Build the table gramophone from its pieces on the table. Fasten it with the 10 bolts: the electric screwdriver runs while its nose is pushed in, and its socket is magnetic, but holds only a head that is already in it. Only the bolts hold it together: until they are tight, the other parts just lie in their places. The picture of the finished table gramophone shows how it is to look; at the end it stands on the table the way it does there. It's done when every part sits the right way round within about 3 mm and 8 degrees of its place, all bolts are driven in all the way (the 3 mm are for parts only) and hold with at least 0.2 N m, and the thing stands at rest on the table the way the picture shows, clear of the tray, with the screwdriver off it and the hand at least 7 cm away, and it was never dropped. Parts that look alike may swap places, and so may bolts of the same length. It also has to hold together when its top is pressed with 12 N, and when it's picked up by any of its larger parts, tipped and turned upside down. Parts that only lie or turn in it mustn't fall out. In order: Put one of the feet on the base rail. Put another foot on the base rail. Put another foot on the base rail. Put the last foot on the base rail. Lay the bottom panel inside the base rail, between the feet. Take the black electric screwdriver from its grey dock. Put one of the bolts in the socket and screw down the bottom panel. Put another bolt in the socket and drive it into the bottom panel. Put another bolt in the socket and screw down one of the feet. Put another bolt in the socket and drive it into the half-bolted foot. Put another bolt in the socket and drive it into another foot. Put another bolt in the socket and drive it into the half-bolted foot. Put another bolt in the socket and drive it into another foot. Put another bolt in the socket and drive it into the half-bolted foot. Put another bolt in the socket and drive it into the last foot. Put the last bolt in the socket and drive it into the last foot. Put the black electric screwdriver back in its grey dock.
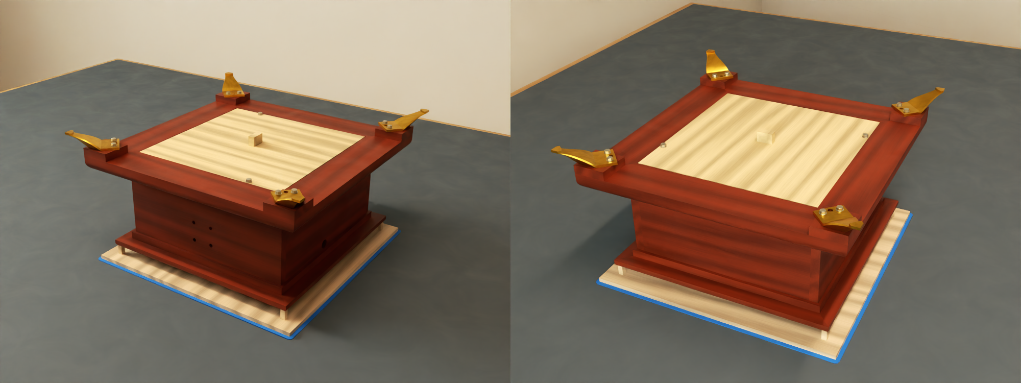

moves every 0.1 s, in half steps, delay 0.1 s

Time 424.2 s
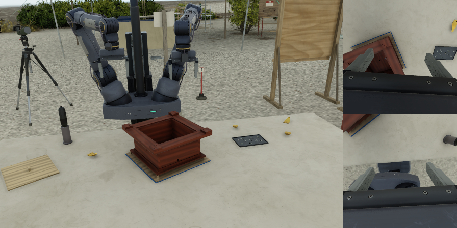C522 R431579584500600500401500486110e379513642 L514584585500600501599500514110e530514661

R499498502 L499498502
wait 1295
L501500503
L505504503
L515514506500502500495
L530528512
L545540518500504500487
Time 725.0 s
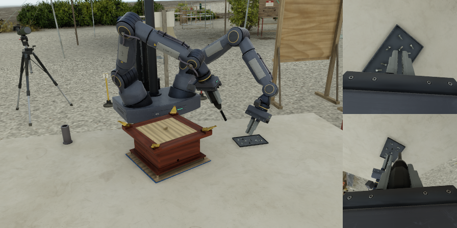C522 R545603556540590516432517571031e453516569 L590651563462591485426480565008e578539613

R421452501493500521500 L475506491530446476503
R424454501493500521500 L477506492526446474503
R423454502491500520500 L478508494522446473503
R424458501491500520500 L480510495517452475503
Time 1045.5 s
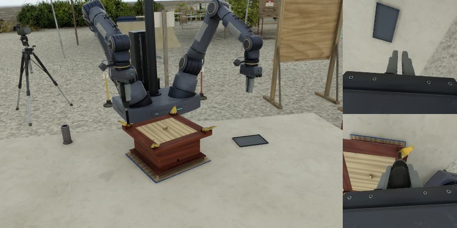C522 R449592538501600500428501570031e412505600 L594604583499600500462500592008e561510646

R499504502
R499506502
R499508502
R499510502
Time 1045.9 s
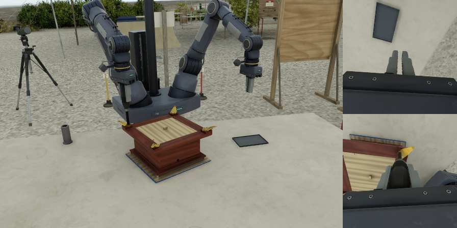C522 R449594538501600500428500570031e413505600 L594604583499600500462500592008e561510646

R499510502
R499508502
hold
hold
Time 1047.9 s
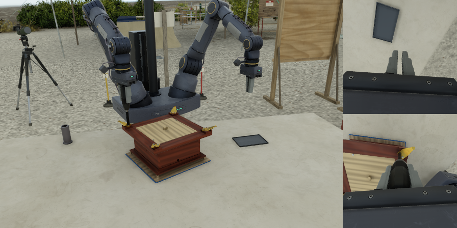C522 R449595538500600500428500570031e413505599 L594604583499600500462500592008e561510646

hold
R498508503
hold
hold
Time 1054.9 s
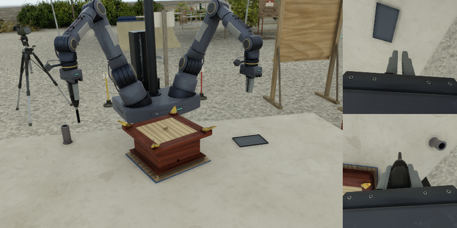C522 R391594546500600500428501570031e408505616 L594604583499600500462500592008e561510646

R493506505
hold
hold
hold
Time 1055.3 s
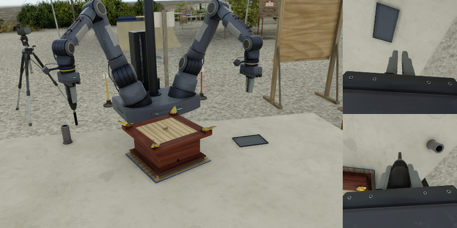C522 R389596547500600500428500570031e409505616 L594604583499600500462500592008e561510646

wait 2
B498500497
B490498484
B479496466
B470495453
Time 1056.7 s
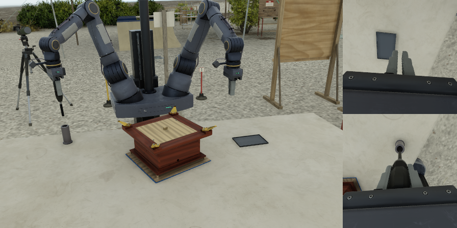C522 R363596577500600500442500581031e394505641 L570604576499600500479500598008e550510644

hold
hold
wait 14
R499502502
R499506502
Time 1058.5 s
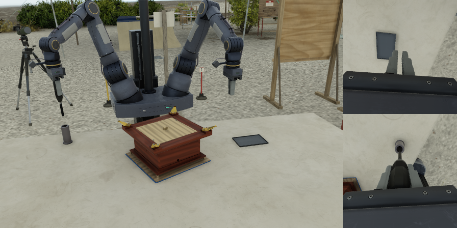C522 R363596577500600500442500581031e394505641 L570604577499600500479500598008e550510644

R499518502
R500526500
R500528500
R500522500
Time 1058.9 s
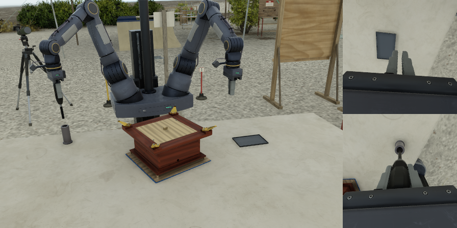C522 R363601577500600500442500581031e394505637 L570604577499600500479500598008e550510644

R501514503
R501506503
hold
hold
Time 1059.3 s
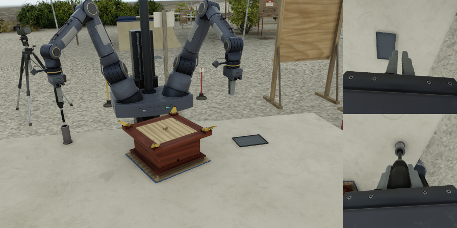C522 R363604577500600500442500581031e394505636 L570604577499600500479500598008e550510644

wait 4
R501498503
hold
hold
R499498502
R500502500
R502510501
R502524504
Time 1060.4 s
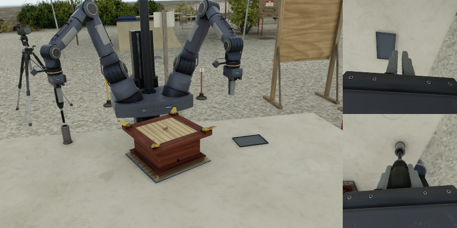C522 R363605576500600500442500581031e394505634 L570604577499600500479500598008e550510644

R502538505
R502548505
R501552503
R500556504
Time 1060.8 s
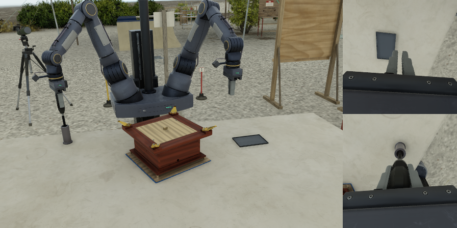C522 R363614577500600500442500581031e395506626 L570604577499600500479500598008e550510644

R501554503
R500550504
R499540502
R499526502
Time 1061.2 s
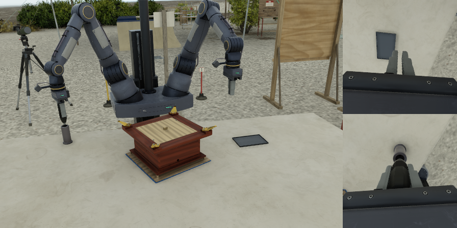C522 R363626577500600500442500581031e394508615 L570604577499600500479500598008e550510644

R501518503
R501512503
R501508503
R499504502
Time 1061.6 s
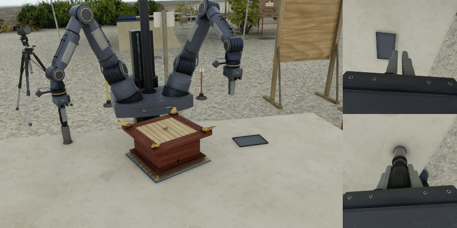C522 R363631577500600500442500581031e394509612 L570604577499600500479500598008e550510644

hold
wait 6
R501500503500500500524
hold
hold
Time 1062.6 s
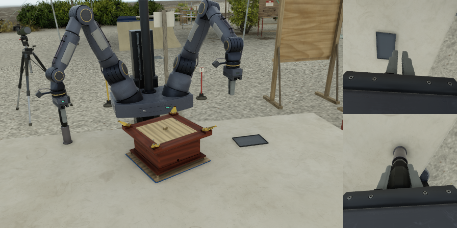C522 R363631577500600499442501581031e394509611 L570604577499600500479500598008e550510644

hold
hold
hold
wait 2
R499498502
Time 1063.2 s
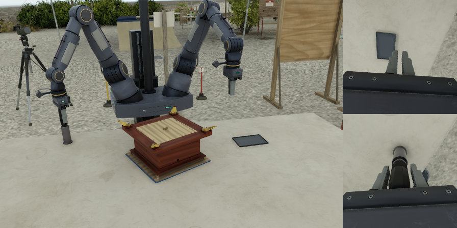C522 R363631577500600499442501581055e394509611 L570604577499600500479500598008e550510644

hold
hold
R499496502
R500492500
R500484500
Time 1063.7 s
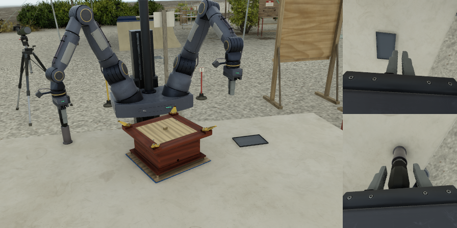C522 R363631577500600499442501581055e394509612 L570604577499600500479500598008e550510644

R502474501
R501464503
R500454504
R499448502
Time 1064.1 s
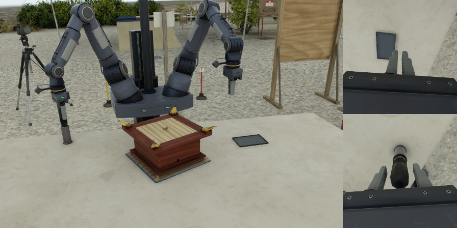C522 R363624577500600499442501581055e394507619 L570604577499600500479500598008e550510644

R498448499
R498448499
R501448503
R501452503
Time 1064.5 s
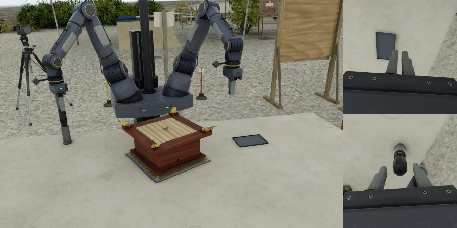C522 R363612577500600499442501581055e394505630 L570604577499600500479500598008e550510644

R501460503
R502470501
R500480500
hold
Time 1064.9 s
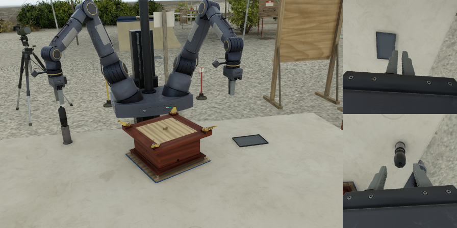C522 R363606577500600499442501581055e394505635 L570604577499600500479500598008e550510644

R501496503
hold
hold
hold
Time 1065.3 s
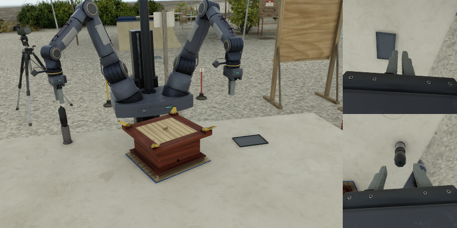C522 R363606577500600499442501581055e394505635 L570604577499600500479500598008e550510644

hold
hold
hold
hold
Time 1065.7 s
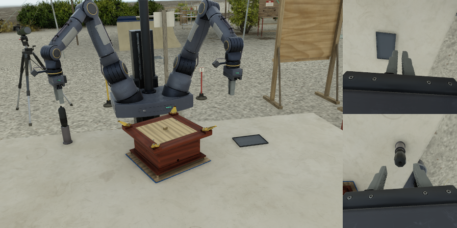C522 R363606577500600499442501581055e394505635 L570604577499600500479500598008e550510644

hold
hold
hold
hold
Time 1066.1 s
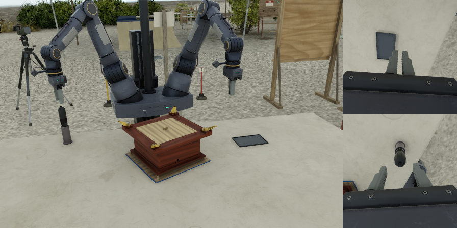C522 R363606577500600499442501581055e394505635 L570604577499600500479500598008e550510644

done
